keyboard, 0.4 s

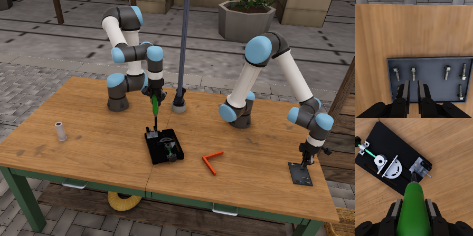R -90 775 1190, 0 100 0, -81 0 58, 33. L 702 989 967, -1 100 0, -17 0 -99, 11. Camera 1048, 2 60 80, 100 -3 0

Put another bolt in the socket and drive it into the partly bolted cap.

R> f1 x10 L> f19 w1
